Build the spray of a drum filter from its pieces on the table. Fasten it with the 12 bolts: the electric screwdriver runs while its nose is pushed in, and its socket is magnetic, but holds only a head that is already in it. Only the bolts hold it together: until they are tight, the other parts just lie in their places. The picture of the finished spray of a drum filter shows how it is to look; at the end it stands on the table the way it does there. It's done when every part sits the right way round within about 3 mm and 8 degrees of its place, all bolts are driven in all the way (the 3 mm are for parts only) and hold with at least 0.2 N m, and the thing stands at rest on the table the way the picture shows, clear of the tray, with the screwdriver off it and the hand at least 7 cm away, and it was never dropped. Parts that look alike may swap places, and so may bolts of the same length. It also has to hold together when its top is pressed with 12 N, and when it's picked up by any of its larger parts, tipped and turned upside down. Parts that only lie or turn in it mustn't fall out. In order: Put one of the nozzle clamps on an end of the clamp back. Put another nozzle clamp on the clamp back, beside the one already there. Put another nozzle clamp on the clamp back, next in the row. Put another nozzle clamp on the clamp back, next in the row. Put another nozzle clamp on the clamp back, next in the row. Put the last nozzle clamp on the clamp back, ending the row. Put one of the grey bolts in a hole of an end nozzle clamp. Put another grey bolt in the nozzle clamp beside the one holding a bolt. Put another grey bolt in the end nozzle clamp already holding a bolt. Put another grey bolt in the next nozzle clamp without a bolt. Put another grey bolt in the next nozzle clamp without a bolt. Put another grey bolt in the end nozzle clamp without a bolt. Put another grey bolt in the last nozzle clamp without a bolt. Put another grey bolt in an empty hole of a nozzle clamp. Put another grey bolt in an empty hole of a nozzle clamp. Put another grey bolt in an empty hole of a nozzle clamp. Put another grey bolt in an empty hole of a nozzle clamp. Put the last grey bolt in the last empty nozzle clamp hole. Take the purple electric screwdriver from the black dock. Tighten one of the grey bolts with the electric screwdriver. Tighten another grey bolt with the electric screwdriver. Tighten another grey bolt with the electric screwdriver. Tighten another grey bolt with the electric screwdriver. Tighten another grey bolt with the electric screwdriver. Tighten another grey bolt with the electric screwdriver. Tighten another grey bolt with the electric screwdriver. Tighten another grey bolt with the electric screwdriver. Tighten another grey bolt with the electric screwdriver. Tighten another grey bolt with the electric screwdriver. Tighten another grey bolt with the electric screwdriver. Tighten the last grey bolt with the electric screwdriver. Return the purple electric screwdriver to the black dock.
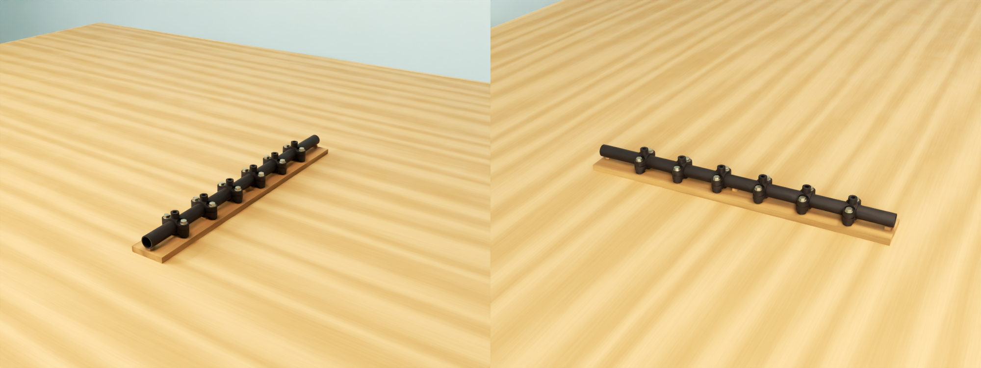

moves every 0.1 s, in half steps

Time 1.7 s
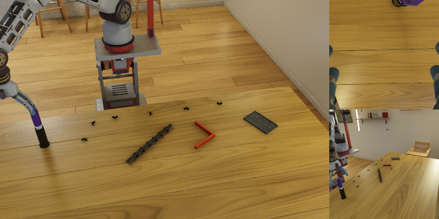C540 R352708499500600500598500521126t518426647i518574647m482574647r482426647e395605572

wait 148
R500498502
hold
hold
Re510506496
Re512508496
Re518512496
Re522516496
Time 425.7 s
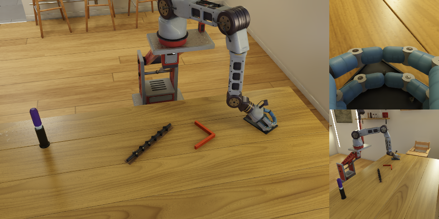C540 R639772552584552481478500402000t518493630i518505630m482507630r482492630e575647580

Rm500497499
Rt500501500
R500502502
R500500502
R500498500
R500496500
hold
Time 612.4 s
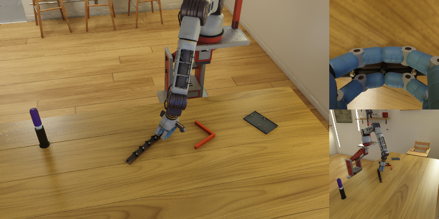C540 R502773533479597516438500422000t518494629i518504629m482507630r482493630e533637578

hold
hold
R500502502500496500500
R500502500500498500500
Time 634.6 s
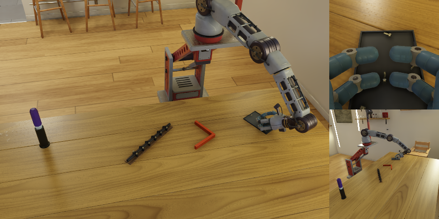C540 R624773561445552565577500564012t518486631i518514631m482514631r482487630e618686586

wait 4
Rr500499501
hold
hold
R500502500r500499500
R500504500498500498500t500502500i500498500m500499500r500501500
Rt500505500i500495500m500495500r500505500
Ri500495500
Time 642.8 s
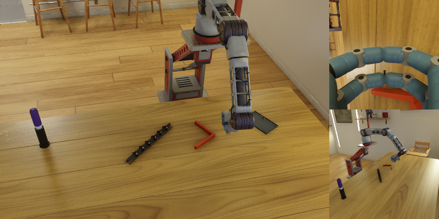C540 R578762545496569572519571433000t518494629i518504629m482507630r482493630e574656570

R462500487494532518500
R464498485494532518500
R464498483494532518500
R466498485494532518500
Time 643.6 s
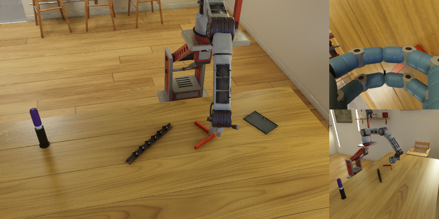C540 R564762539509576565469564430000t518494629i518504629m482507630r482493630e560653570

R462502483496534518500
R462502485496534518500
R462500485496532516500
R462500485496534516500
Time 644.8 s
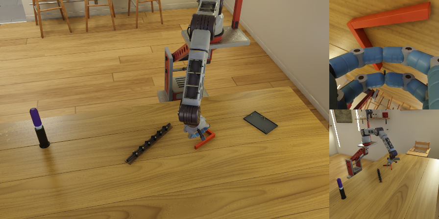C540 R541763530524584548413541472000t518494629i518504629m482507630r482493630e542652572

R456500487500536514500
R458502487500534514500
R458502489500534514500
R458500489500536514500
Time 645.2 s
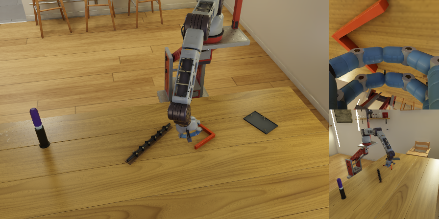C540 R532763527527587542405532494000t518494629i518504629m482507630r482493630e536652574

R458498489500536512500
R458498491500536512500
R460498491500536512500
R460500493500536512500
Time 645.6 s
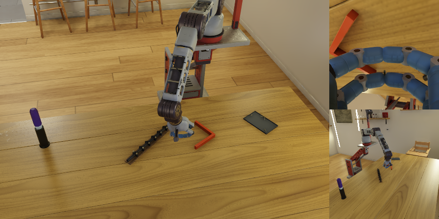C540 R524762525529589535405524519000t518494629i518504629m482507630r482493630e530651575

R460502493500536510500
R460500493502536510500
R460502491502536510500
R460502491502536510500
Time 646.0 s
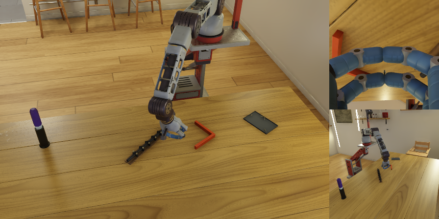C540 R516763523531591528411517543000t518494629i518504629m482507630r482493630e525651577

R458500495500538510500
R458500495500538510500
R458500493502536508500
R460504493502536508500
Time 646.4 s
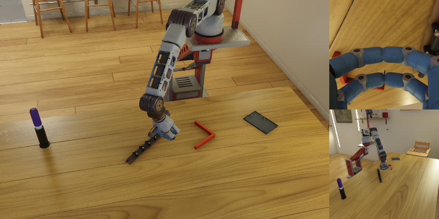C540 R507763522531593521424511564000t518494629i518504629m482507630r482493630e520651579

R462502493502536508500
R460500493502538508500
R460502493502538506500
R458504495502538506500
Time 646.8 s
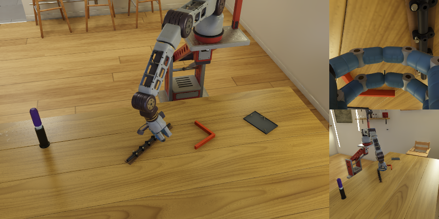C540 R499763520531594514443507582000t518494629i518504629m482507630r482493630e516652581

R458502495502536506500
R460504493502536506500
R460504493502538506500
R462506493502538506500
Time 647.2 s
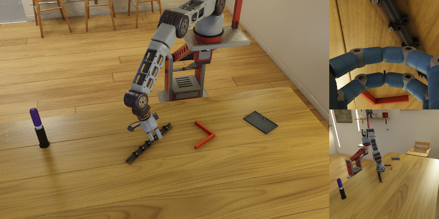C540 R491764519530595508466503594000t518494629i518504629m482507630r482493630e512654583

R462504495502538504500
R462502495500538504500
R464504495500536504500
R474502496500524504500
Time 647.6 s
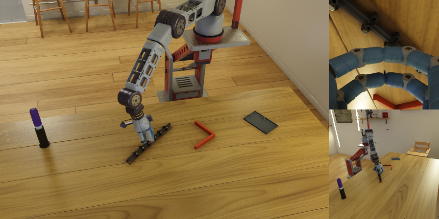C540 R483765518529596500492502600000t518494629i518504629m482507630r482493630e508655585

hold
R498500500500502500500
hold
R500500500
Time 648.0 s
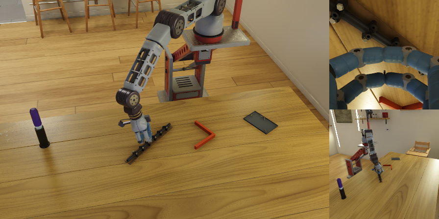C540 R482765518528596499496502600000t518494629i518504629m482507630r482493630e507655586

hold
R492500498500510500500
R478504496502524502500
R466506495502534502500
R464506495502538502500
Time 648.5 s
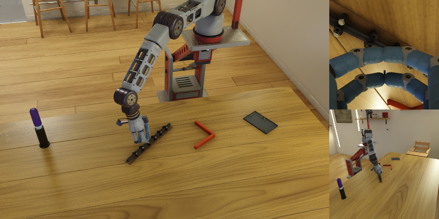C540 R478765517527596496510501600000t518494629i518504629m482507630r482493630e506656587

R464508497500538502500
R466514495500534502500
R472518496500528500500
R480518496500522500500
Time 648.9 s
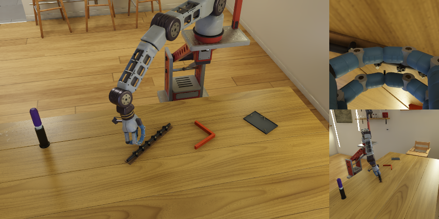C540 R471768516525596491533501594000t518494629i518504629m482507630r482493630e503660588

R486516500500516500500
R492514500
R496510500
hold
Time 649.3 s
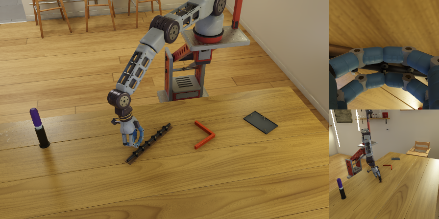C540 R469771516525596489540501592000t518494629i518504629m482507630r482493630e502663589

hold
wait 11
R500502500t500513491i500480485m500479484r500521484
R498508502t500514490i500479484m500478483r500522483
R498510502i500479483m500477482r500522482
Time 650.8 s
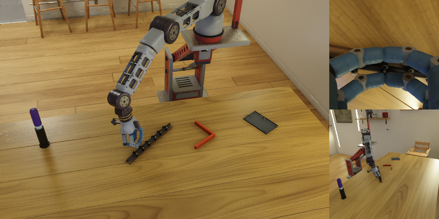C540 R469771516525596489539501592000t518495629i518504629m482507630r482493630e502663589

R500510500
hold
R502504500
R500502500
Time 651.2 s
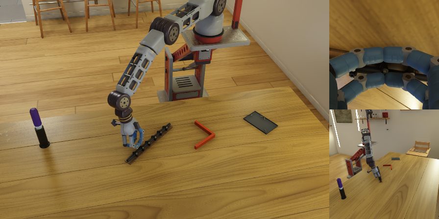C540 R469773516525596489539501592000t518495629i518504629m482507630r482493630e502664589

R502502500
R502502498
R502500498500498500500
hold
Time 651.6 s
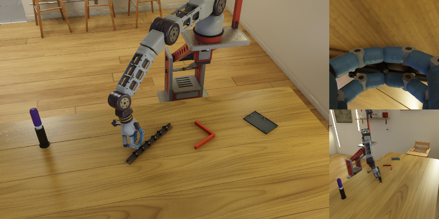C540 R470773516525596489539501592000t518495629i518504629m482507630r482493630e502665589

R500500500500504500500
R500502502
R500502502500498500500
hold
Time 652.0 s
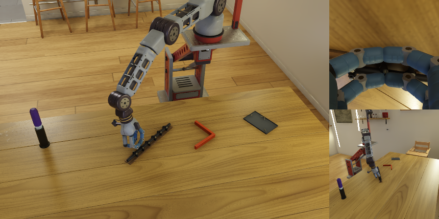C540 R470773516524596489540501592000t518495629i518504629m482507630r482493630e502665589

R502502500500502500500
R500500500500502500500
R500500500500502500500
hold
